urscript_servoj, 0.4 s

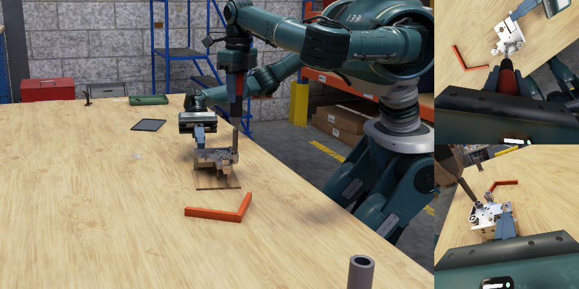R joints 50 14 -57 61 113 -58 100, 527 70 844, -6 93 -37, 100 6 0, 0. L joints 93 40 -82 105 -85 98 23, 440 149 995, 1 -1 -100, -68 -74 0, 31. Torso joints 363. Base. Camera 585 1378 1267, -7 -95 -31, -100 7 1
servoj([0.8738, 0.2485, -1.0011, 1.0655, 1.9806, -1.0147, 1.7489]) # right
rq_move(255) # right
servoj([1.6199, 0.7010, -1.4251, 1.8381, -1.4875, 1.7170, 0.4031]) # left
rq_move(183) # left
set_torso([0.363])
set_base([0.000, 0.000, 0.0000])

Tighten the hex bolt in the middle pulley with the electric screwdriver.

servoj([0.8742, 0.2478, -1.0069, 1.0601, 1.9742, -1.0151, 1.7520]) # right
servoj([1.6157, 0.6974, -1.4310, 1.8316, -1.4849, 1.7213, 0.4000]) # left
rq_move(255) # left
